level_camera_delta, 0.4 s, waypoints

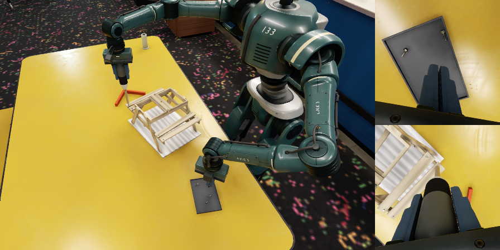R -283 614 923, 0 100 -1, -99 0 -11, 36. L 86 826 523, 0 100 4, 91 1 -40, 2. Base. Camera 885, 0 70 71, 100 0 0

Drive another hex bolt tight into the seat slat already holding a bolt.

R504499497500500500464 L493459500509440493499 B500500500
